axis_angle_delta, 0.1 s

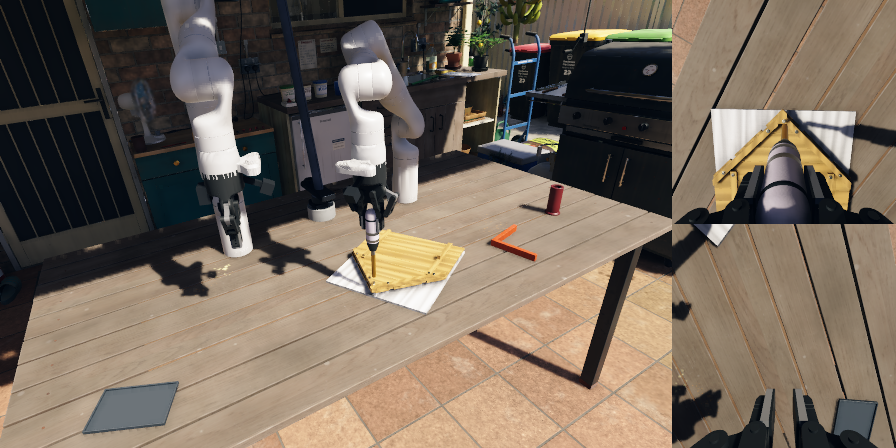R 439 -398 251, 0 0 -100, 94 -33 0, 14. L 488 -93 212, 1 1 -100, -86 -50 -1, 32. Camera 1196 -535 641, -80 39 -46, 47 88 -7

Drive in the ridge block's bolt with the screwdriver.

left position: 0.1 -0.2 -0.3; gripper: 0.0
